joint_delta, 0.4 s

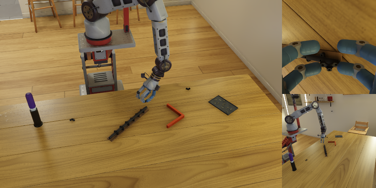R joints -41 60 111 -54 36 -33, 619 195 50, 15 -49 -86, -52 70 -49, 22, tips 18 -19 131, 18 19 130, -18 20 131, -18 -19 131. Torso joints 531. Base. Camera 1806 -79 1125, -75 17 -64, 21 98 1

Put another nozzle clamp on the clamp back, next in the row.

R581483495598427608500t500501500i500500501m500496498r500504498
